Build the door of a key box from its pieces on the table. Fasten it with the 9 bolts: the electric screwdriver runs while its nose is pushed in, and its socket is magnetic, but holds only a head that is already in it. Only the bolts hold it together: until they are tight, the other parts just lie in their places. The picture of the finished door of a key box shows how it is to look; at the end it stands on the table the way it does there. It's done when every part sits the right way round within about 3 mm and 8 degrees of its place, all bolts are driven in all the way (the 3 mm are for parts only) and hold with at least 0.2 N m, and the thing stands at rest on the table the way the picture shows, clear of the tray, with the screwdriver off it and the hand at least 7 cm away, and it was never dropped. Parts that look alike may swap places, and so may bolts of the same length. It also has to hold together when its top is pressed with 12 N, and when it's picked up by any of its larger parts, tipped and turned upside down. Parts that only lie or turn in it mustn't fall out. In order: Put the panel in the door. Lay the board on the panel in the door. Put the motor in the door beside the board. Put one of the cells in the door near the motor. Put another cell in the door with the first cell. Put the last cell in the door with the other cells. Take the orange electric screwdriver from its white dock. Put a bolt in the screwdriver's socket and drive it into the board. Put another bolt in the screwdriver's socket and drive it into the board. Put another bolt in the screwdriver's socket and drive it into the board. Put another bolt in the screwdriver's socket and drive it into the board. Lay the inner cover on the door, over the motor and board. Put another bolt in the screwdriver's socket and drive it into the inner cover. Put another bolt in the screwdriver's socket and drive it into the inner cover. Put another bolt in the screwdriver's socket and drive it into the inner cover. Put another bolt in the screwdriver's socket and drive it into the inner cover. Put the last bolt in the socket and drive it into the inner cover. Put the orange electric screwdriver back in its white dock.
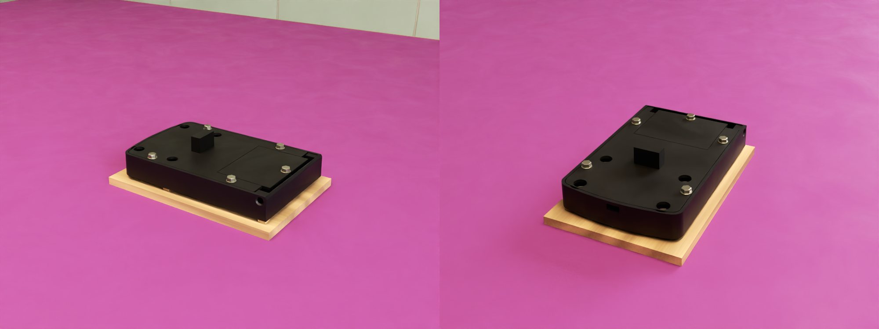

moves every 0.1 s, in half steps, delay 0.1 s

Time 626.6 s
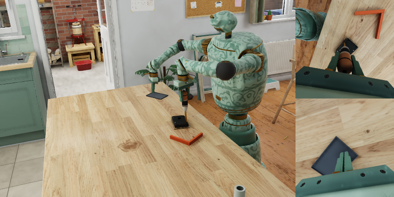C521 R500694782490599497475501597002e562613818 L546658640505600506416507446034e589599581

R512460436484530495500 L486504489511500486500
R517480409475544490500e480494488 L483504488512500483500
R517490395472548489500 L480506488512500483500
R518492393473548487500 L480508488512500483500
R521494395474548484500 L483508488511500486500
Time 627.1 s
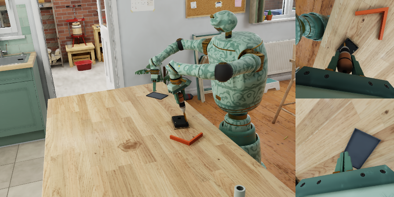C521 R503686761493598482509519598002e560611817 L541659637520597516418525448034e586601583

R521494395474548484500 L484506490509500487500
R518494394473548482500 L487506493506500490500
R517492395474546480500 L493504495505500493500
R518492393473546478500e466506468 L496500497
R518490393474546475500 L503496501501500502500
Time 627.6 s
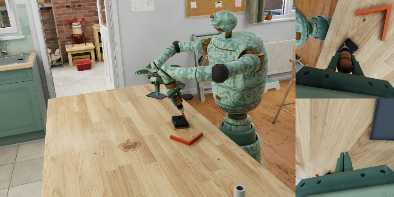C521 R509685731497592461555534576002e552614810 L537660634531592522422538450034e583603586

R515488396476544474500 L506488504498500505500
R516490398475542472500 L513476507494500510500
R518490399476540470500 L521460514490500516500
R518490397477540467500 L518446522491498522500
R518490397477540467500e468516449 L498436532502498526500
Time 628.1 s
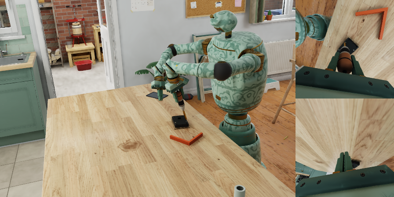C521 R513682702501581442588527538002e543618799 L540654637521596517419526448034e585600584

R517490400477538467500 L475432539514496524500
R514490412480532470500 L454440541528496520500
R514494430485524474500 L439448544533498517500
R508496458489514483500 L433464549531498513500
R504496478494508492500 L435480557525498510500
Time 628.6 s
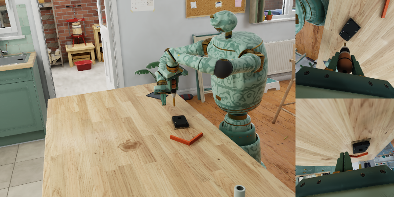C521 R518680679503570428600503508002e535622786 L529639648501593536416520450034e586597584

R502498490496504497500 L450500557514498506500
R501498497499502498500 L467512546
L483514529
L492508515
L497504508
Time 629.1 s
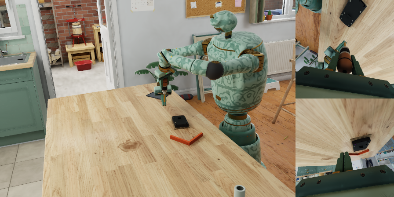C521 R518680677503568427600500505002e535623784 L518640659497590544415521451034e578601593

hold
hold
R502500499
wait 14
L500496500
hold
L503502501
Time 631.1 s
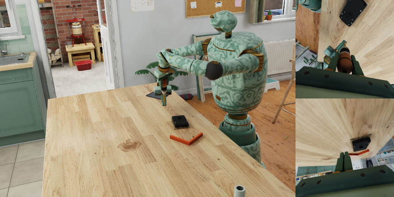C521 R518680677503568427600500505002e535623784 L518640660497590544415521451034e577601594

L506510499
L505514497
R501496502 L503512501
L501508502
L501504502
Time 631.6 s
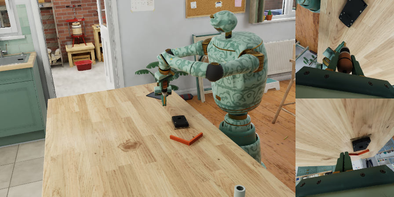C521 R518680677503568427600500505002e535623784 L518644660497590544415521451034e577603593

hold
L501500502
R502498499
hold
hold
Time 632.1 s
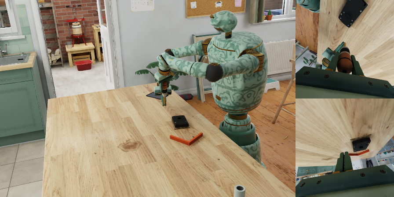C521 R518680677503568427600500505002e535623784 L518644660497590544415521451034e577604593

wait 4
L501494502
hold
hold
L501498502
L501500502
hold
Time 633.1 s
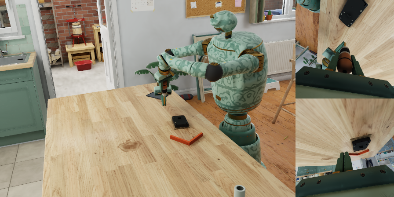C521 R518680677503568427600500505002e535623784 L518644660497590544415521451034e577604593

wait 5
L501500502
L503506505
L503508505
L503510505
L501510506
